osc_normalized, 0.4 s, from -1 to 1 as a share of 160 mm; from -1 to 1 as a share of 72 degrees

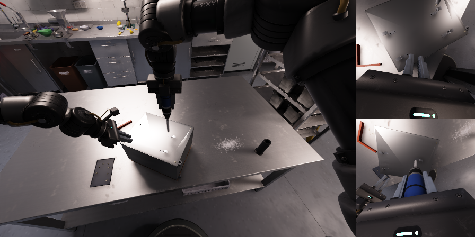R 526 44 1150, 0 1 -100, 0 -100 -1, 37. L 474 217 1001, 27 -48 -83, -89 -45 -3, 12. Base. Camera 130 2 1497, 68 -1 -73, -1 -100 0

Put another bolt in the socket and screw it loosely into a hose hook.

[-0.003, 0.007, -0.022, -0.006, 0.005, 0.000, 0.99, -0.190, 0.441, -0.169, 0.116, 0.123, 0.114, 0.82, 0.000, 0.000, 0.000]
